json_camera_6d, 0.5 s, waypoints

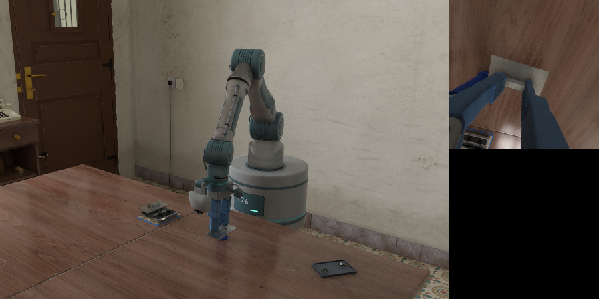R -30 248 1546, -6 96 29, -58 20 -79, 34. Base. Camera 1505, 1 -96 -27
{"arm": {"position": [-0.030, 0.248, 1.546], "rotation": [0.814, 0.210, -0.541, -0.578, 0.204, -0.791], "gripper": 0.034}, "base": [0.000, 0.000, 0.000]}

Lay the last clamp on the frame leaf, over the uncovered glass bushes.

{"arm": {"position": [-0.152, 0.215, 1.605], "rotation": [0.794, 0.254, -0.552, -0.602, 0.198, -0.774], "gripper": 0.000}, "base": [0.000, 0.000, 0.000]}
